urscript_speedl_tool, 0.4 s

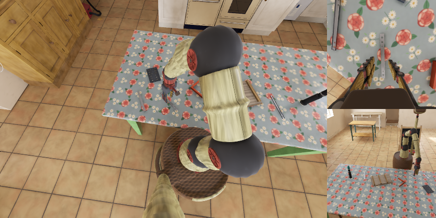R 37 819 457, 0 100 1, 77 -1 63, 45. Base. Camera 1648, 0 91 41, 100 0 0

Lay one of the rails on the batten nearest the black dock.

speedl(in_tool([-0.002, 0.010, 0.041, 0.02, 0.01, -0.01]), a=5)
rq_move(205)
set_base([0.000, 0.000, 0.000])
